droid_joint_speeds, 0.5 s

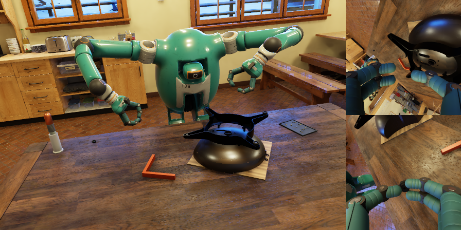R joints 81 102 -86 106 145 -56 40, 400 -319 138, 0 66 -75, 72 -52 -46, 5, tips 0 -11 128, 12 11 130, -12 11 130. L joints 91 80 -65 111 -53 56 88, 457 111 251, -1 -69 -72, 71 50 -49, 25, tips 0 21 130, 12 -20 131, -12 -20 131. Torso joints 440. Base. Camera 1452 -291 614, -91 11 -41, 15 99 -8

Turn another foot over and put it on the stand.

[-0.36, -0.17, 0.49, -0.19, 0.59, -0.17, -0.05, 1.00, 0.000, 0.003, -0.001, 0.000, -0.004, 0.001, 0.000, 0.000, 0.000, -0.20, -0.24, 0.07, -0.02, 0.28, -0.49, -0.08, 0.80, 0.000, 0.000, 0.000, 0.000, 0.000, 0.000, 0.000, 0.000, 0.000, -0.008, 0.000, 0.000, 0.000]
